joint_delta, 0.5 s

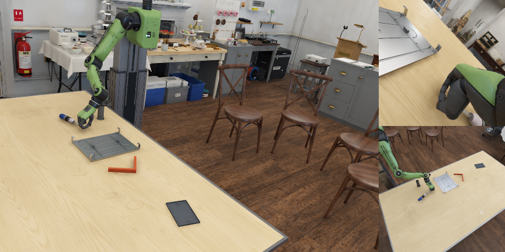R joints -4 38 73 -65 76, 363 -550 771, -10 -4 -99, 29 -96 1, 0, tips 18 39 106, 19 51 107, 7 45 64, -11 42 57. Torso joints 796. Base. Camera 2032 -1304 1657, -67 63 -40, 63 76 15

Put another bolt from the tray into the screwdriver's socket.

R482507514503515500t500502500i500496498m500500501r500500500 B500500500
